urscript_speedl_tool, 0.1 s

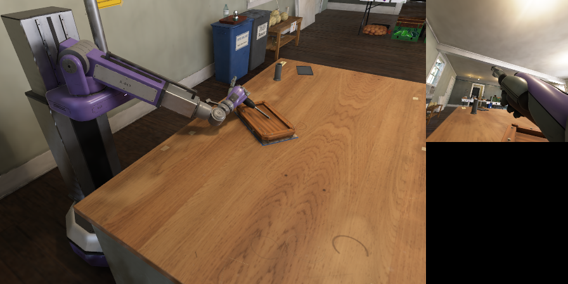R 118 597 1272, 32 35 88, 57 -81 12, 0, tips 65 95 80, 21 36 73, 5 35 75, -11 34 76, -28 44 78. Base. Camera 698, -1 58 82, 100 2 0

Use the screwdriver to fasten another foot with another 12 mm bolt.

speedl(in_tool([-0.043, 0.024, -0.006, 0.00, 0.00, 0.00]), a=5)
rq_move(255)
set_thumb([0.000, 0.000, 0.000])
set_index([0.000, 0.000, 0.000])
set_middle([0.000, 0.000, 0.000])
set_ring([0.000, 0.000, 0.000])
set_little([0.000, 0.000, 0.000])
set_base([0.000, 0.000, 0.00])
